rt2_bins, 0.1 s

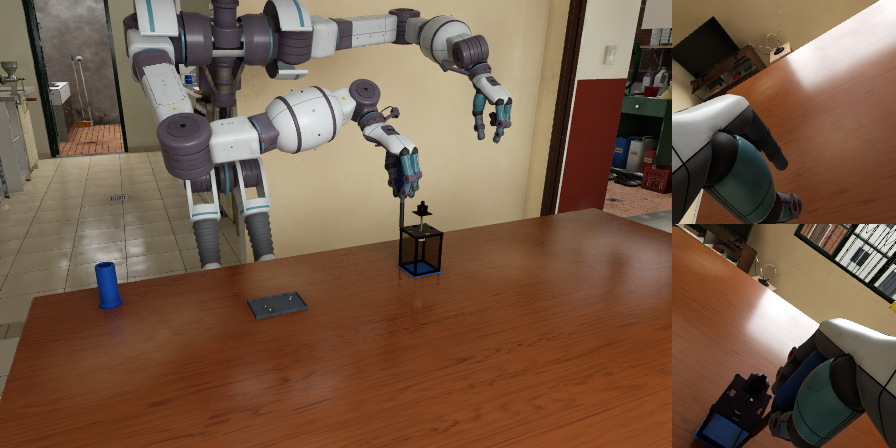R 598 300 200, 15 5 -99, 98 10 15, 17, tips 21 38 153, 33 76 154, 9 74 154. L 476 647 295, 0 0 -100, -98 -18 0, 19, tips 21 -31 153, 23 -85 155, 8 -54 93. Base. Camera 1620 -302 522, -87 36 -33, 39 92 0

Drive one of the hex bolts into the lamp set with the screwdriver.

0 128 127 129 129 125 128 250 128 128 128 128 128 128 128 128 128 128 128 128 128 128 128 216 128 128 128 128 128 128 128 128 128 128 128 128
